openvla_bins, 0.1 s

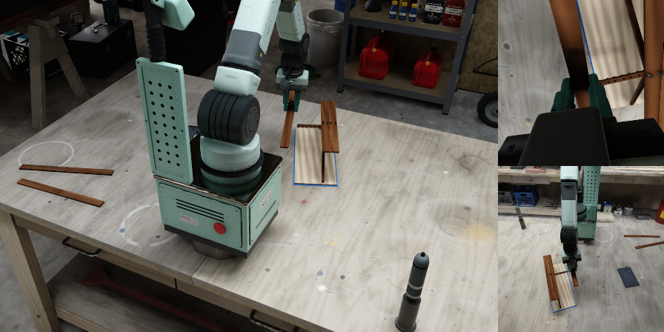R 135 -191 1698, 1 77 64, 99 10 -13, 23. Camera 1003, -1 -81 -58

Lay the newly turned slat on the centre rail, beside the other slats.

139 128 130 130 124 125 0
